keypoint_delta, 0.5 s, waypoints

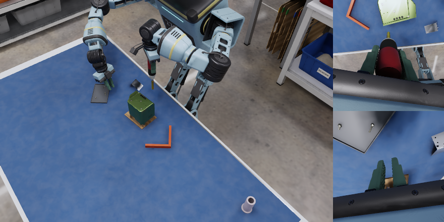R -308 1246 1173, 26 95 -14, 63 -6 77, 15. L -61 962 1030, 0 100 -1, -32 0 95, 37. Base. Camera 1329, 1 78 63, 100 -1 0

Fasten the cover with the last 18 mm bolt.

R490525494442510541464510510 L500499500503500491497501510
